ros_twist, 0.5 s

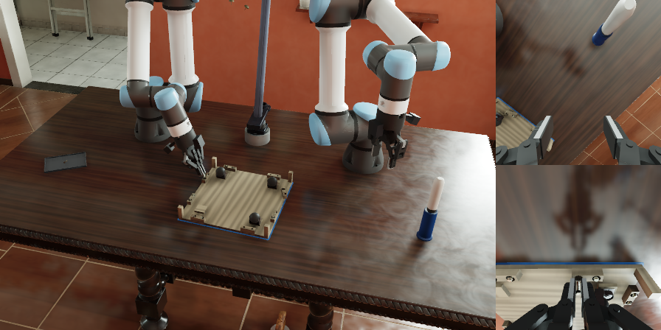R 338 -124 61, 2 38 -93, -100 7 0, 6. L 469 469 296, -1 0 -100, 77 64 -1, 63. Camera 1724 401 1075, -80 -20 -56, -25 97 1

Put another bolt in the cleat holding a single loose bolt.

right_twist: {linear: {x: 0.001, y: 0.000, z: -0.025}, angular: {x: 0.00, y: 0.00, z: 0.00}}
right_gripper: {position: 0.000}
left_twist: {linear: {x: 0.000, y: 0.000, z: 0.000}, angular: {x: 0.00, y: 0.00, z: 0.00}}
left_gripper: {position: 0.063}
